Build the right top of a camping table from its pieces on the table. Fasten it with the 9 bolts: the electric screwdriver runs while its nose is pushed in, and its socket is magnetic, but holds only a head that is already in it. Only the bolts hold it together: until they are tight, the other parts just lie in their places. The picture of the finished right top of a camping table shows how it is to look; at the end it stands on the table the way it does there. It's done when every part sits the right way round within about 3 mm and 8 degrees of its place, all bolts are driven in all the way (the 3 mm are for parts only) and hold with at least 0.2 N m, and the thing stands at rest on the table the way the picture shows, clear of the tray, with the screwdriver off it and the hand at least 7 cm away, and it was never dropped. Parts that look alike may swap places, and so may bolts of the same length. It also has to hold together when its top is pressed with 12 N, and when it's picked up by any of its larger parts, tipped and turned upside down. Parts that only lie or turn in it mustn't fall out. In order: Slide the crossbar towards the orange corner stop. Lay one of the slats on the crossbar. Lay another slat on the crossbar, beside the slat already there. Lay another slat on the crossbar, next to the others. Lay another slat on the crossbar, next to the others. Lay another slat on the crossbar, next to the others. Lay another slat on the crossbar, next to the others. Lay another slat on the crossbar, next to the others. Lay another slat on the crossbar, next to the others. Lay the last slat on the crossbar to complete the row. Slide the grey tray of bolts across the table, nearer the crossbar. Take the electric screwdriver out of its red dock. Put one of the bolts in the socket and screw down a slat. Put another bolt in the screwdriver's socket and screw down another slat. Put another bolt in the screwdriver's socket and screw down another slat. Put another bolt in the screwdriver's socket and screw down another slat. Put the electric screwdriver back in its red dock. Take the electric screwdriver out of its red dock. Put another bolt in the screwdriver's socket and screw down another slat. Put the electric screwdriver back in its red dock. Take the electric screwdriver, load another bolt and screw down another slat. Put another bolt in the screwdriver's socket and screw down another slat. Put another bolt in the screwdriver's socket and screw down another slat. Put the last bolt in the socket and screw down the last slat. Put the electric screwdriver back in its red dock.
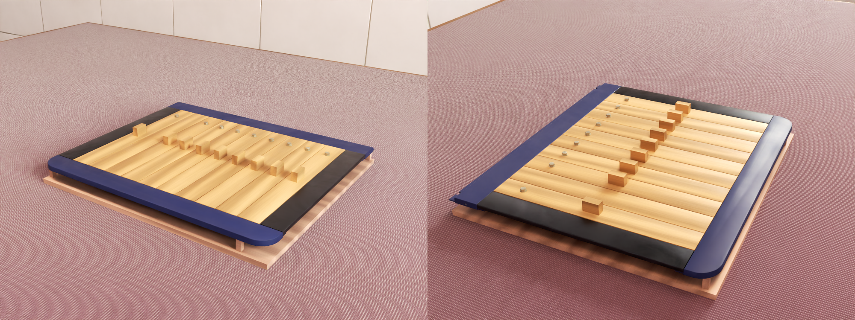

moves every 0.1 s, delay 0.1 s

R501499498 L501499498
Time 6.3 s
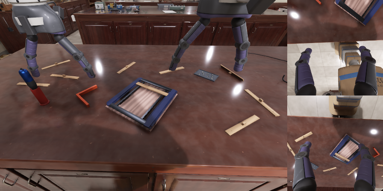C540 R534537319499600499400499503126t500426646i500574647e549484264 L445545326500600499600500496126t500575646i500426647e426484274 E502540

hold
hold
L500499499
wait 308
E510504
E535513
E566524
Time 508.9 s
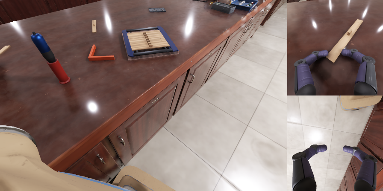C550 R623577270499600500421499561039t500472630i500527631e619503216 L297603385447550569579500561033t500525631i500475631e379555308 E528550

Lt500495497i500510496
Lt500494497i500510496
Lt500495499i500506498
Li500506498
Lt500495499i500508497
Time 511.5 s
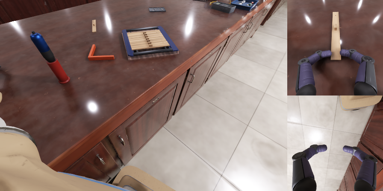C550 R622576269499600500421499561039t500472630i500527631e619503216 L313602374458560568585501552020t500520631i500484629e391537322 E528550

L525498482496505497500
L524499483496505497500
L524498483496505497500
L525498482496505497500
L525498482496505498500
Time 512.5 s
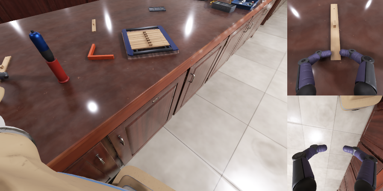C550 R622576270499600500421499561039t500472630i500527631e619503216 L339602356474572564593501537019t500519631i500483629e400527327 E528550

L525500481495505498500i500509497e502479494
L526498481496505498500e501478493
L526498481495505497500i500510496e501478493
L524499482495505498500e502481494
L523499483495505498500e503482493
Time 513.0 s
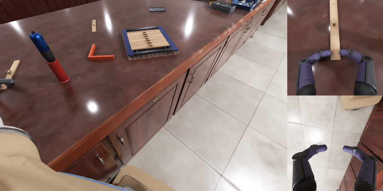C550 R622576269499600500421499561039t500472630i500527631e618503216 L350602347481577560595500530019t500518630i500483630e401518324 E528550

L524499482495505498500e503480491
L524499481495505498500e503479490
L523498483496505499500e504483493
L523498483496505499500
L524498482495505498500e509491500
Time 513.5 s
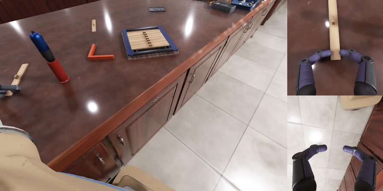C550 R622576269499600500421499561039t500472630i500527631e618502216 L362602338487582556598501522019t500518630i500483630e402508320 E528550

L524499482495504498500e507487496
L523499483495504499500e506486494
L520499485496504499500
L515499488497503499500
L511499492498502499500i500510495
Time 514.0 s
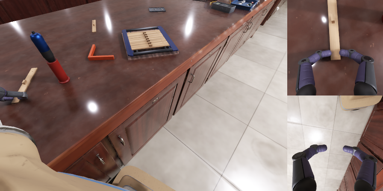C550 R622576270499600500421499561039t500472630i500527631e618503216 L374602330492586550599501514019t500518630i500483630e405502318 E528550

L507499495
L503499496499501499500
hold
hold
L500499499
hold
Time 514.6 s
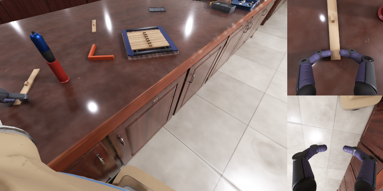C550 R622576269498600500421499561039t500472630i500527631e618503216 L376602329494587549599500513019t500518630i500483630e405502318 E528550

hold
Lt500497498i500505497
Lt500501500i500501500
Lt500502500i500498500
Lt500504500i500495500
Lt500510500i500490500
Lt500508500
hold
Lt500501500
hold
